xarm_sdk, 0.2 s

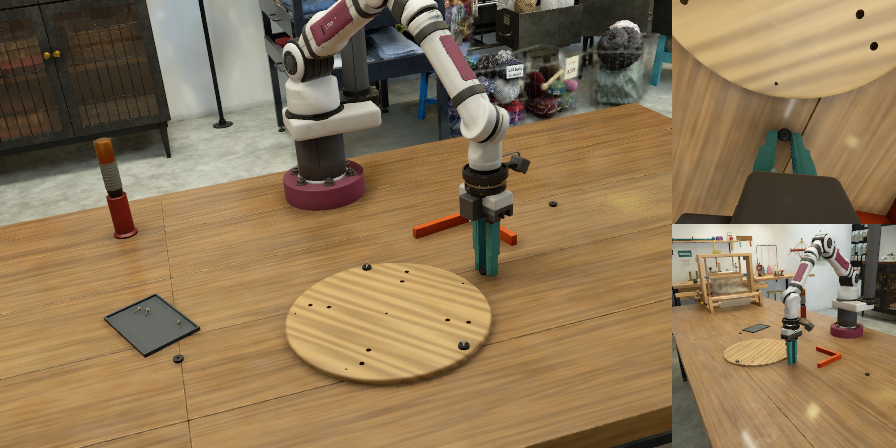R 437 164 15, 0 0 -100, -95 -31 0, 16. Camera 1395 -280 634, -88 19 -45, 26 96 -10
arm.set_servo_cartesian([436.5, 164.5, 15.5, -179.8, -0.1, -72.2])
arm.set_gripper_position(166)

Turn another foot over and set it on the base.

arm.set_servo_cartesian([435.3, 166.1, 12.4, -179.6, 0.9, -72.2])
arm.set_gripper_position(325)
